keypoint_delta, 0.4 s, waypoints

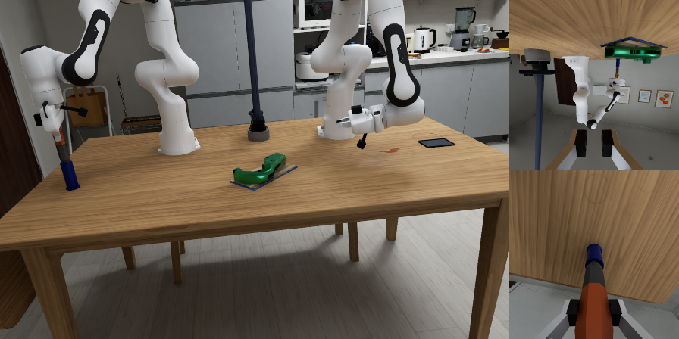R -685 324 1183, 1 100 0, 35 -1 -94, 31. L 289 380 1301, -98 14 16, -16 0 -99, 16. Camera 519, -3 38 92, 100 7 0

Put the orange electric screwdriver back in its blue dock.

R500504500491500523509500477 L500500499500500500499500500
